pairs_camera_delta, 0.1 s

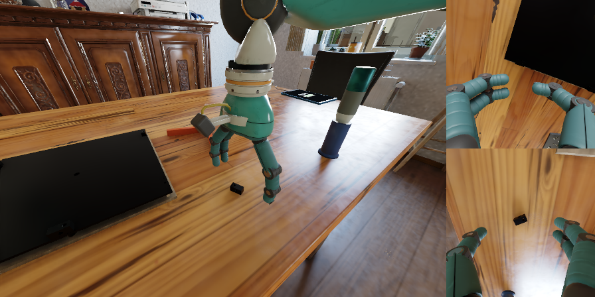R 33 46 294, 0 84 54, -62 -42 66, 108, tips 0 -64 146, 12 61 147, -12 61 147. L -493 -33 285, 0 84 54, 76 35 -54, 32, tips 0 25 129, 12 -24 130, -12 -24 130. Base. Camera 1000, 0 -84 -54

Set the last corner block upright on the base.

R: position x=-1 y=+1 z=+1 rotation rx=+0.0 ry=-0.4 rz=-0.3 grip=-17 thumb thumb_x=+0 thumb_y=+6 thumb_z=+0 index index_x=+0 index_y=-12 index_z=+0 middle middle_x=+0 middle_y=-12 middle_z=+0 | L: grip=-1 thumb thumb_x=+0 thumb_y=+1 thumb_z=+1 index index_x=+0 index_y=+0 index_z=+0 middle middle_x=+0 middle_y=+0 middle_z=+0 | base forward=+0 left=+0 turn_left=+0.0
